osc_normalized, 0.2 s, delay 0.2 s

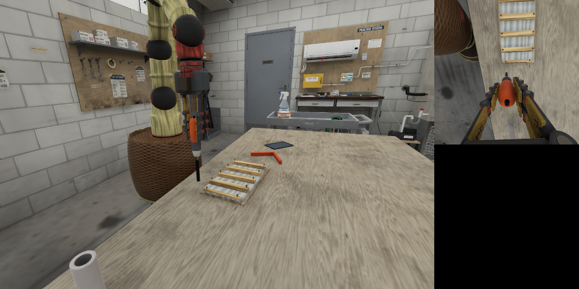R 401 -315 1000, 0 -1 -100, 100 -8 0, 34. Base. Camera 712 -817 1141, -41 86 -29, 91 42 -3

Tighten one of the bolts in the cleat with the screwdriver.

[0.004, 0.060, -0.084, 0.000, 0.000, 0.000, 1.00, 0.000, 0.000, 0.000]
